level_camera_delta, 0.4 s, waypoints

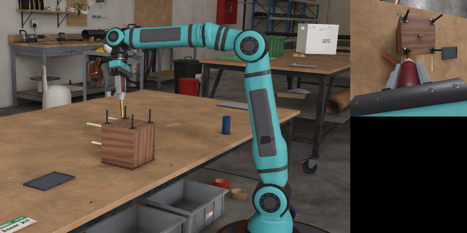R -207 303 1826, 11 92 -39, -31 -34 -89, 34. Base. Camera 555, 1 21 98, 100 -3 0

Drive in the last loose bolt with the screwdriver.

R499495501499500501466 B500500500
